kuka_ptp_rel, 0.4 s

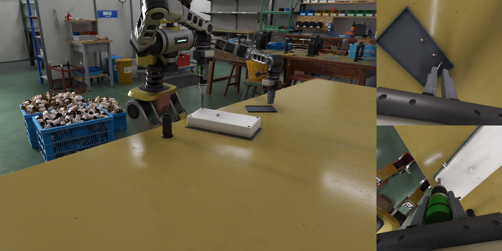R joints 130 34 -114 130 -64 70 25, 294 -100 205, 0 0 -100, 87 -50 0, 36. L joints 67 39 -72 81 -108 90 -160, 512 233 39, 0 1 -100, 31 95 1, 10. Torso joints 351. Base. Camera 976 -1280 490, -51 78 -36, 84 54 0

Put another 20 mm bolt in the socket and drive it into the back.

R: PTP_REL {A1 -0.39, A2 -0.14, A3 -0.33, A4 0.07, A5 -0.61, A6 -0.37, A7 0.20}
R: GRIP(26.5)
